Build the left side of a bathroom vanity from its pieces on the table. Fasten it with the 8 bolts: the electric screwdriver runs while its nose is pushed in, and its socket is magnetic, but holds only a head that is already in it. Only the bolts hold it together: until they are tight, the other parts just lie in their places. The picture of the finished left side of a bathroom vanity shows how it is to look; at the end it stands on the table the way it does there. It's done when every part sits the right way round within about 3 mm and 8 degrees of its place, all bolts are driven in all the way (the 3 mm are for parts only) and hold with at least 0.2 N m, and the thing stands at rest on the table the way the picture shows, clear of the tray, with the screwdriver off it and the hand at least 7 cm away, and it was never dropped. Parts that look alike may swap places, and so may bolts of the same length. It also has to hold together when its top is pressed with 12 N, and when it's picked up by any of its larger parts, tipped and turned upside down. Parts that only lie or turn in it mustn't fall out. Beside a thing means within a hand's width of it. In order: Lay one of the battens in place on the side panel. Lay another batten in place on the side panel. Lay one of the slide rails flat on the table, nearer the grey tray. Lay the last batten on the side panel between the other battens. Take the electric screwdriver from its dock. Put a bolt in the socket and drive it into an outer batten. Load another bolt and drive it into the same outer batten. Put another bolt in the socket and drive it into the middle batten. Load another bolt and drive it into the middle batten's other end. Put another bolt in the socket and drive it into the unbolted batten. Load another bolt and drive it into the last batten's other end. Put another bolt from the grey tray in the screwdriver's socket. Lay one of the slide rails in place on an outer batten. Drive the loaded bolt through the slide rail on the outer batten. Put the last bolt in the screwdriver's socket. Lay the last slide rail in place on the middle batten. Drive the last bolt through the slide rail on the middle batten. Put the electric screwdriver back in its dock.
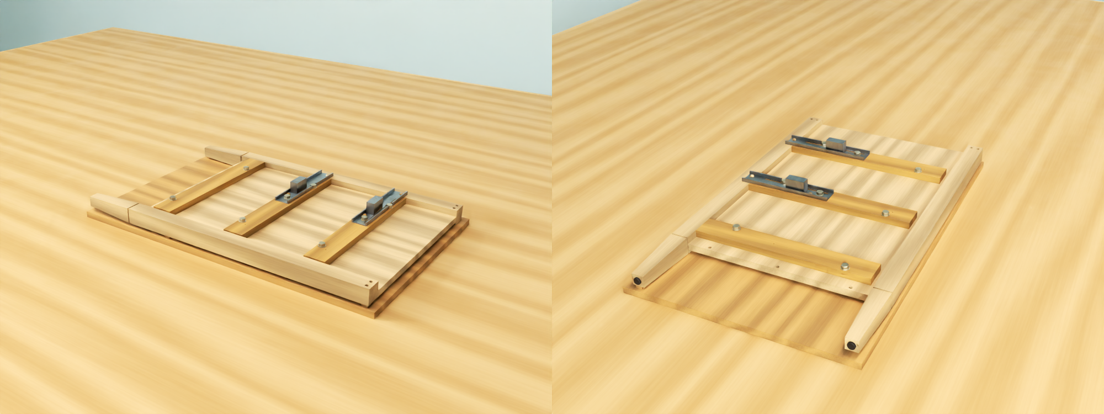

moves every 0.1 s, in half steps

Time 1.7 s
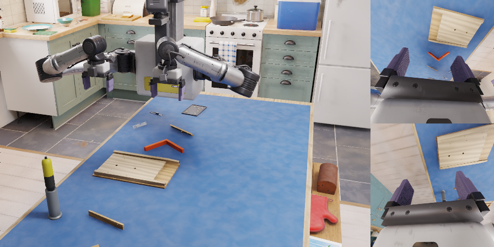C524 R409636648501600502594500467093e347627687 L481631599499600500405499532094e554618614

hold
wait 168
R500494500 L500494500
R500482500e500482500 L500482500e500482500
R500466500e500464500 L500466500e500464500
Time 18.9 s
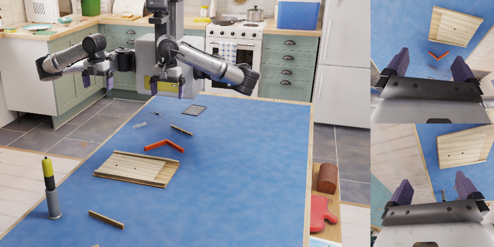C524 R409633649501600502594500467093e347626686 L481628599499600501405499532094e554616614

R500452500e498452501 L500452500e502450499
R500446500e500444500 L500446500e500444500
R500442500e500440500 L500442500e500442500
R500442500e500442500 L500442500e499442498
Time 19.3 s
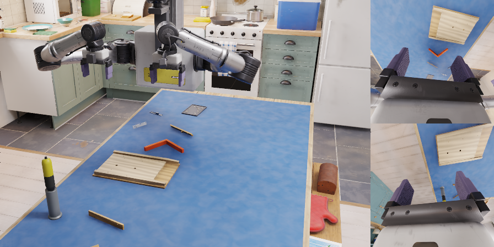C524 R409621649501600502594500467093e347614687 L481616599499600500405499532094e554605615

R500448500e500448500 L500448500e501448497
R500460500 L500460500e501458497
R500474500 L500474500
R500488500 L500488500
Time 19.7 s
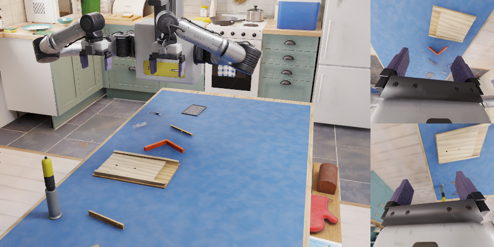C524 R409613648501600502594500467093e347604687 L481609599499600500405499532094e554596615

hold
hold
hold
L500500500
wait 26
R497506497500504500460e496496506
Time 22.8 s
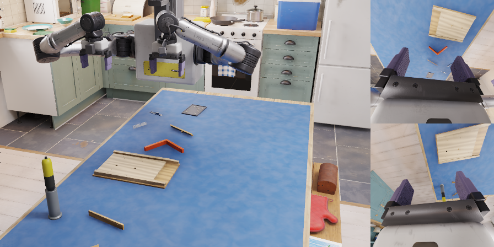C524 R409613648501600502594500467093e347604687 L481608599499600500405499532094e554596615

R494516492500512500460e492488512
R489532485500526500460e489484520
R483550477500540500500e486484523
R478564470500548500460e486488523
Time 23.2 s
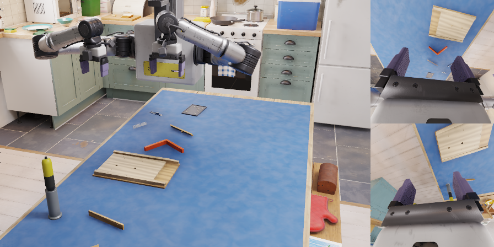C524 R407620645501600502587500450079e345602690 L481609599499600501405499532094e554596615

R476570465497554499466
R474574465500558500500
R474574465500558500500e496528502
R475574463498558501500
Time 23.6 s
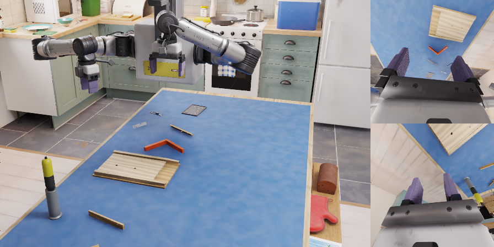C524 R402636637502600501558500419044e343605692 L481608599499600500405499532094e554595615

R475574463498558501500
R478574464500556500500
R479572466500556500500
R476572465498558501500
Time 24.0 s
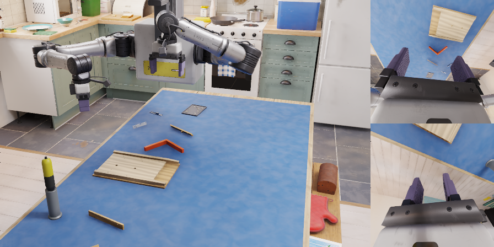C524 R397652629502600501518500402045e344613691 L481608599499600500405499532094e554595615

R476572465498558501500
R476572465500558500500
R475574463499556498500
R474576465498556501500
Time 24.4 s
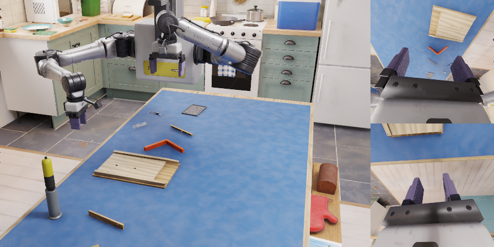C524 R391668621502600500474500403045e346621689 L481608599499600500405499532094e554595615

R475574467498558501500
R476574465498558501500
R476572465500556500500
R478568468500552500500
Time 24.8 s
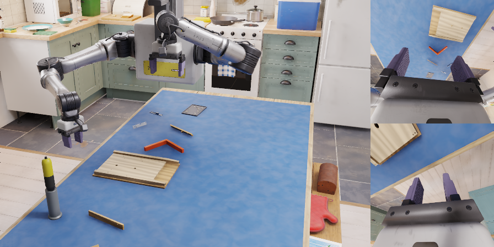C524 R386685613501600499436500423045e349629686 L481608599499600500405499532094e554595615

R481560471498546501500
R485546476498536501500
R491530484498524501500
R494516492498514501500
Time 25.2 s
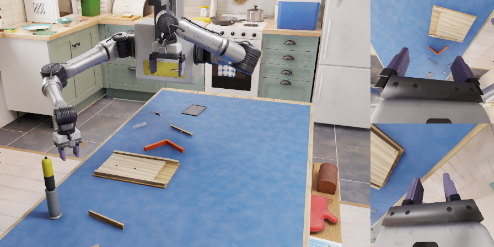C524 R382695608501600499417500444045e353634683 L481608599499600500405499532094e554595615

R498506496500506500500
hold
hold
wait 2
B501500501
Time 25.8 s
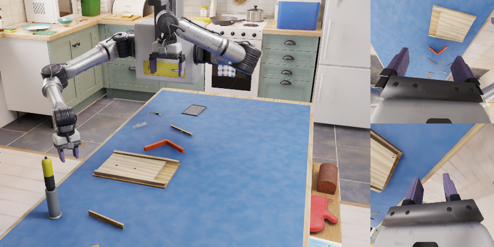C524 R382696607500600499415500447045e353635683 L481608599499600500405499532094e554595615

B507500510
B518500524
B530500540
B540499553
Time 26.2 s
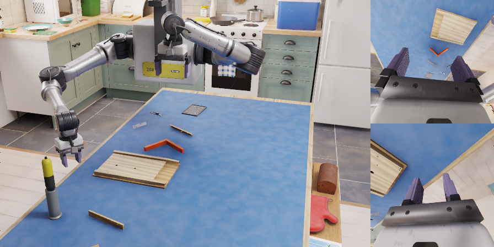C524 R388696595501600499419500441045e355635668 L488609593499600500403499525094e560595613

B548496562
B552494568
B552492570
B549489567
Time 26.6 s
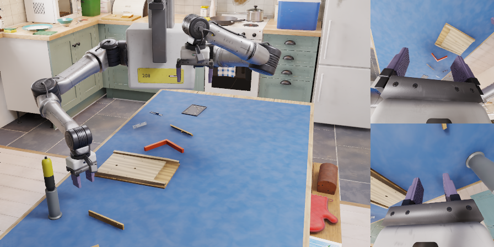C524 R410696557501600499433500426045e362635623 L507608576499600500400499505094e574595611

B544488560
B536488550
B526490537
B515494522
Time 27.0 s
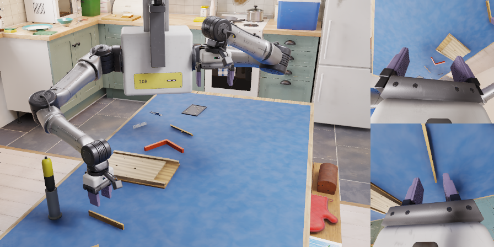C524 R428696533501600499445500416045e371635590 L521608566499600500401499490094e582595611

hold
hold
hold
hold
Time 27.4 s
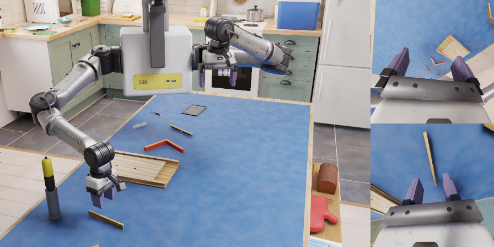C524 R430696532501600499446500416045e372635588 L523608566499600500401499488094e583595611

hold
hold
hold
hold
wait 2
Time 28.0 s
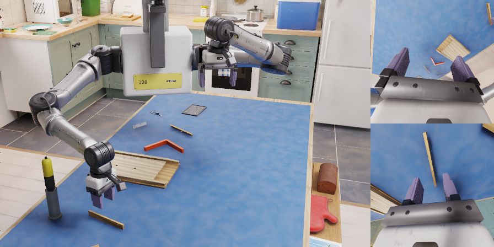C524 R430696531501600499446500416045e372635588 L523608566499600500401499488094e583595611

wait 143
R501500497
R500500485
R499500472
R499500457
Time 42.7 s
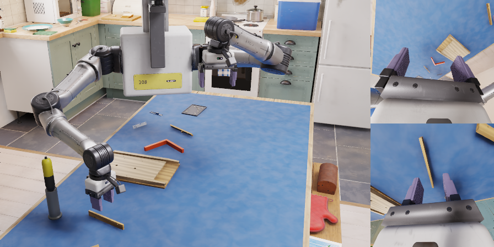C524 R430696527501600499446500416045e374635587 L523608566499600500401499488094e583595611

R499500448
R501500456
R501500471
R499500487
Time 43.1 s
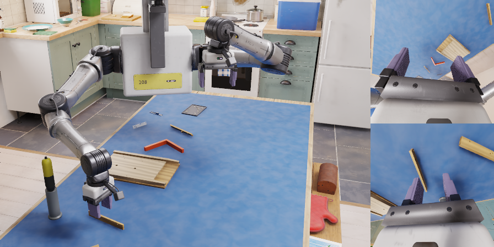C524 R430696519501600499446500416045e382635584 L523608566499600500401499488094e583595611

hold
R500500500
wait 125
R503502501500502500470
R509508505
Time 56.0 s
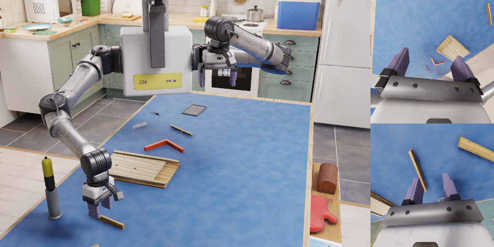C524 R430696519501600499446500416045e382635584 L523608566499600500401499488094e583595611

R519518509
R536534517
R547544523
R546550522499500498500
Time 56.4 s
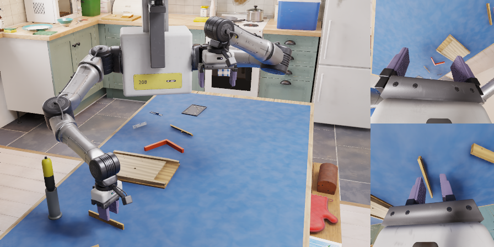C524 R437703522501600499445500416029e386638584 L523608566499600500401499488094e583595611

R535550515
R517542510
R506534504
R502526499
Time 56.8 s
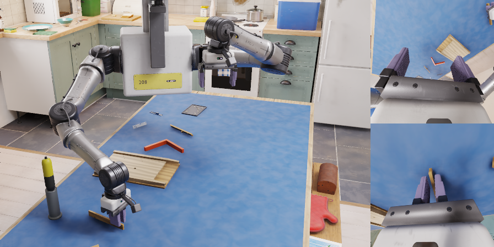C524 R442711525502600499445500416015e390643584 L523608566499600500401499488094e583595611

R502520499
hold
hold
R500500500
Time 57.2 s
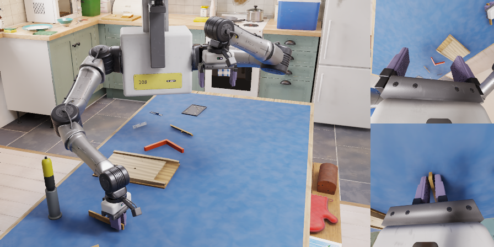C524 R442715525502600499445500416015e391645585 L523608566499600500401499488094e583595611

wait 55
R500500500500500500485
hold
hold
hold
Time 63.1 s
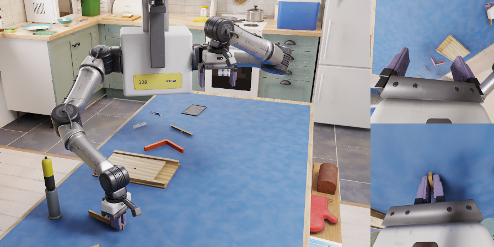C524 R442715525502600499445500416005e391645585 L523608566499600500401499488094e583595611

hold
hold
R500492500 L496504500498504501460
R500476500 L489512500494510502460e508492508
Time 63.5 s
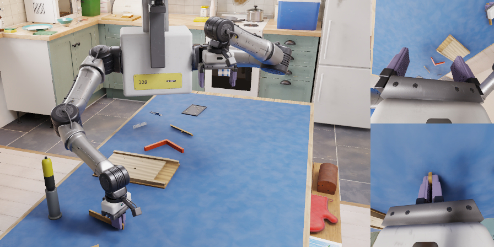C524 R442715525502600499445500416005e391645585 L523608566499600500401499489094e583596611

R509458507504498498500 L481526502490522502460e513484514
R528446519511496495500 L470540502485534504500e515486515
R550442531519494494500 L460552502478544505500e514492513
R571444544524492490500 L455556502476550504460
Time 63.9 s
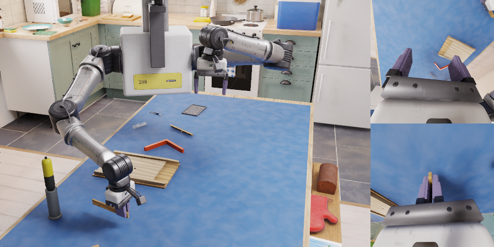C524 R448703528505600506448508415005e391640583 L516617567495599489401496514077e586593614

R584452553528492488500 L456560504475550502463
R585452557531492487500 L454560504472550501500e506534498
R586452554530492485500 L453560503471550497500e501540493
R586452554528492484500 L455560502472550495500
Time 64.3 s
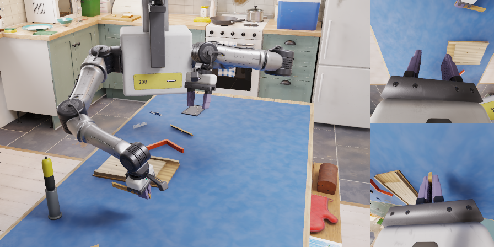C524 R466693540514595528455531416005e400639581 L506630567488595472413504550041e586600613

R579454551527492486500 L453562503471548493500
R570460546525494487500 L454562504468546492500
R556468535519496489500 L454560504467546490500
R538478523512496493500 L453560503468546486500
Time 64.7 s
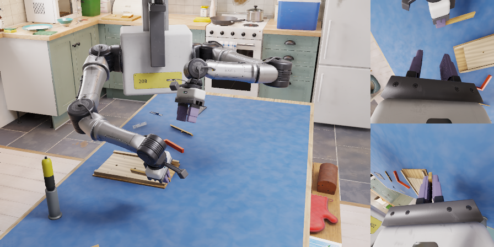C524 R482684550521587545463549421005e409639581 L495643568481588456437524574040e584609611

R521488513507498495500 L453558503467544484500
L453556503467542484500
R501500502 L452558505466540482500
L452558505463540479500
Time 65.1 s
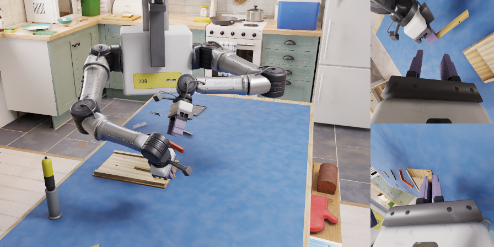C524 R485682551522585548465553423005e411639581 L487655568476579443464547581040e579617608

L452558505462538477500
L454558504464536476500
L455558502463534475500e461528480
L455558502462532473500
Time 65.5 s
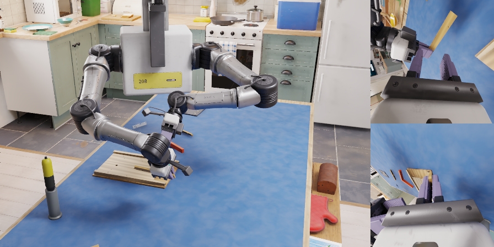C524 R485683551522585548465553423005e411639581 L475670569470564429501574567040e571624603

L456554495466526476500
L461550480475518482500
L470542471486510488500
L484528472494504496500
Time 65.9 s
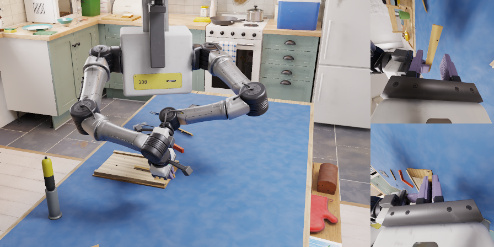C524 R484682551522585548465552423005e411639581 L467680565468554422521584549040e562631600

L492514482
hold
L499500498
hold
hold
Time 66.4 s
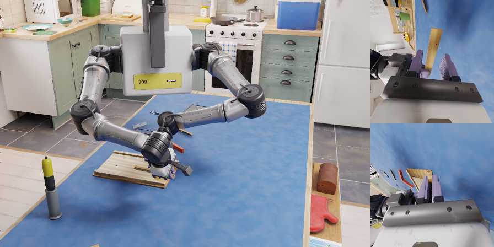C524 R484683551522585547465553423005e411639581 L466682563467553422521585549040e561632600

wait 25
L500500500500500500494
L498502494500502500500
L495506489
L495510483
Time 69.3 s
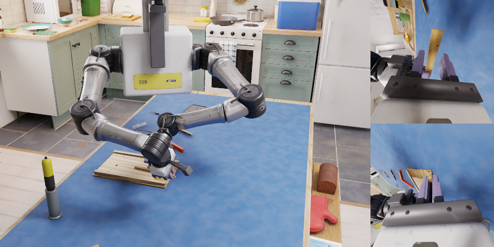C524 R485683551522585547465552423005e411639581 L465683561467553422522585549034e561632600

L492512482
L494510485
L495506489
L498504494e494494496
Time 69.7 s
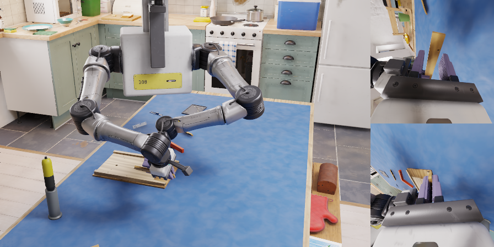C524 R484683551522585547465553423005e411639581 L464685558467553422522585549034e559633599

hold
hold
L500500500500500500466
hold
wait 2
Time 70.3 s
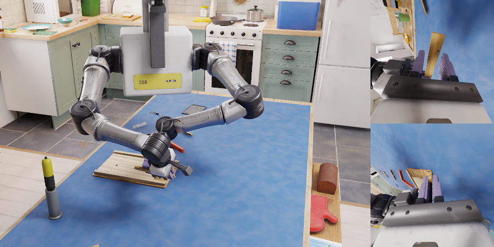C524 R484682551522585547465553423005e411639581 L464685558466553422521585549029e559632599

hold
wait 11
R500500500500500500515
hold
hold
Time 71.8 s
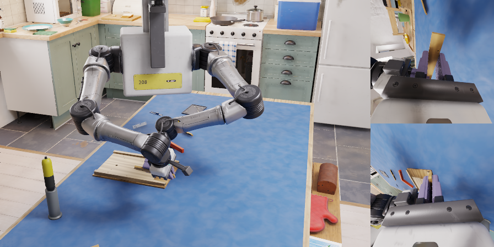C524 R484683551522585547465552423005e411639581 L464685558466553422522585549020e559632599

hold
hold
hold
hold
hold
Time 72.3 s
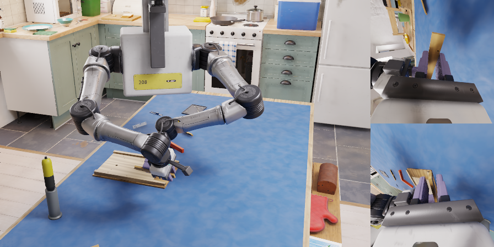C524 R484683551522585548465553423020e411639581 L464685558466553422522585549020e559632599

R499496498
R496486491
R493472483500498500500
R483456477499496498500
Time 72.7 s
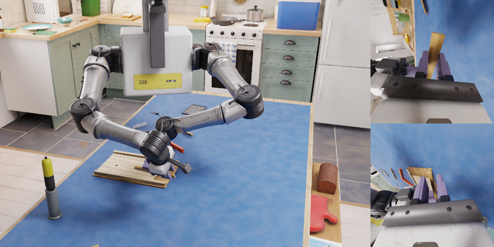C524 R483678549522585548466553422020e411637580 L464685558466553422522585549020e559632599

R470454476494488496500
R443474490485474491500
R424498506478460485500 L502498504
R417510514478454483500 L504492515
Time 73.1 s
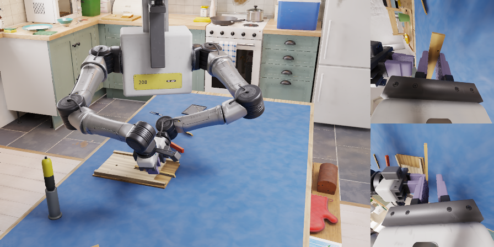C524 R472674548520588543484546413020e400634580 L464685558466553422522585549020e559632599

R419512515478452483500 L508488525505498502500
R421510514477452486500 L508496534517490508500
R419510513477452488500 L503508542529482516500
R417510514480450489500 L497520545537474519500
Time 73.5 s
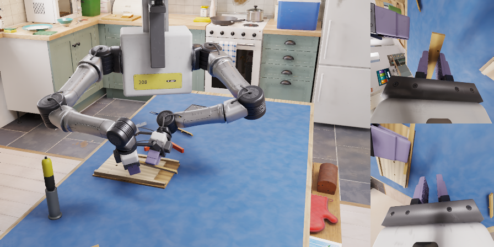C524 R452676551515594532526527407020e382635584 L466685567469562428509577563020e561634600

R417510514481450491500 L498526542539470520500
R419510513480450493500 L498526542541468519500e492530508
R419510513480448493500 L498526542540468518500
R419510515481448495500 L497526543538466517500
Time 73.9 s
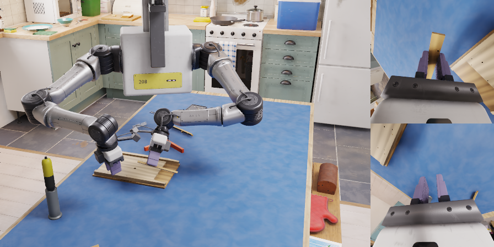C524 R437678554511597523558512419020e365634591 L465690575474576441485558580020e560641602

R419512515481448497500 L497526543537464515500
R419512513483448496500 L497524543538462512500
R419510513484448498500 L498524540536460508500
R419510513483448501500 L498524540535460507500e481534506
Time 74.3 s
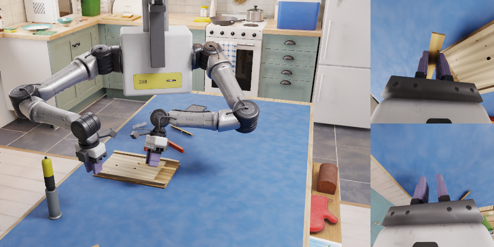C524 R418680558506599512585501447020e351632601 L464695585481589458457531585020e556650605

R423510513484450503500 L498524542533458506500
R434506513486458504500 L498524542532458504500
R446504510491464504500 L498524542533456501500
R462504508494474502500 L498522542532456499500
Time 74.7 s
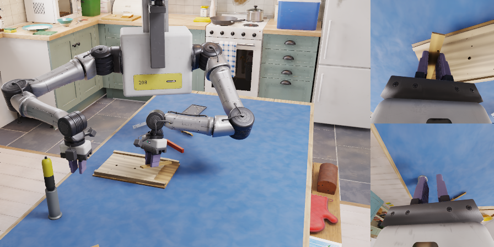C524 R403682561501600503597500477020e340630611 L464701595489597477430509571020e552658607

R477504503496486502500 L498522542530456498500
R490502502498494501500 L498522542528456494500
L498524540527458493500e477530517
L497524534523464492500
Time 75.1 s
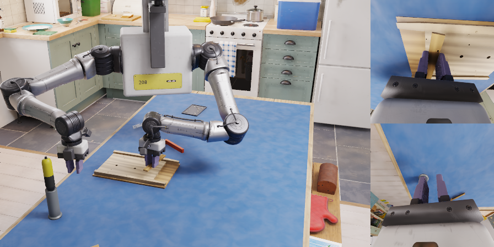C524 R400682562501600502599500485020e338629613 L463706604497600496411499545020e547666611

L500524526517472493500
L500524515509484496500
L501522506
hold
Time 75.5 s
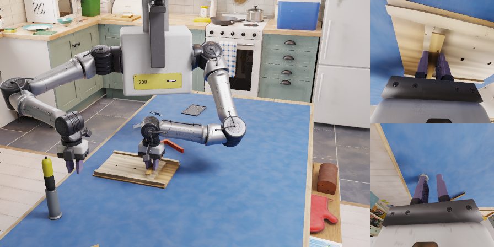C524 R400682562501600502599500484020e338629613 L463711608500600504405499532020e546670614

L500504500500500500500
hold
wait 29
L500502500
L500510500503500497500
